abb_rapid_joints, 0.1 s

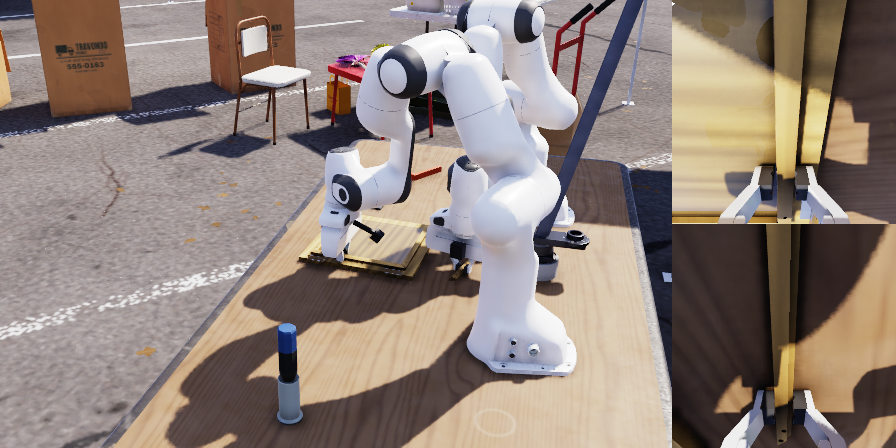R joints 56 25 11 147 -28 10 20, 181 47 13, 0 1 -100, -96 28 1, 14. L joints 20 28 11 134 -15 19 -141, 485 89 28, 0 0 -100, 8 100 0, 17. Camera 34 1705 901, 25 -87 -43, -96 -28 0
T_ROB_R: MoveAbsJ [56.1,24.8,11.4,147.3,-28.2,9.6,20.3], vmax, fine, tool0;
T_ROB_R: g_MoveTo 13.6;
T_ROB_L: MoveAbsJ [19.8,28.3,10.6,134.0,-15.5,19.1,-140.9], vmax, fine, tool0;
T_ROB_L: g_MoveTo 17.1;

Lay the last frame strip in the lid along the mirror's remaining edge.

T_ROB_R: g_MoveTo 11.5;
T_ROB_L: MoveAbsJ [20.0,28.4,10.6,133.7,-15.5,19.2,-140.6], vmax, fine, tool0;
